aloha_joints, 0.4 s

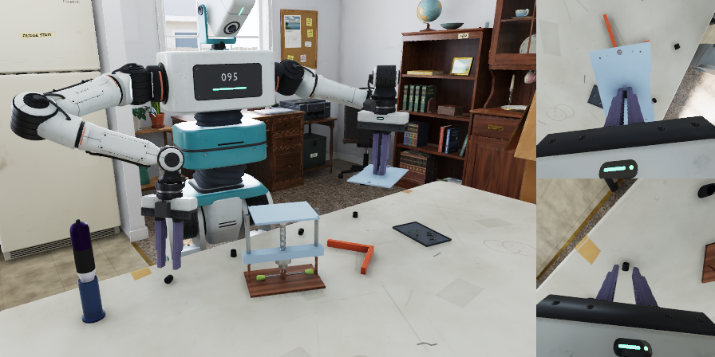R joints 79 55 -116 131 -129 75 -54, 329 -248 49, 15 -13 -98, 65 76 0, 30. L joints 42 65 -30 117 -101 111 -19, 384 355 217, -1 1 -100, -85 -53 0, 8. Torso joints 400. Base. Camera 1258 -416 542, -86 41 -29, 44 90 -2
[0.727, 1.135, -0.516, 2.039, -1.756, 1.944, -0.324, 0.06, 1.383, 0.965, -2.029, 2.283, -2.258, 1.313, -0.938, 0.24, 0.400, 0.000, 0.000, 0.000]

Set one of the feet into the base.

[1.098, 0.934, -0.908, 2.036, -1.708, 1.927, -0.255, 0.00, 1.385, 0.968, -2.028, 2.287, -2.257, 1.314, -0.939, 0.24, 0.399, 0.000, 0.000, 0.000]
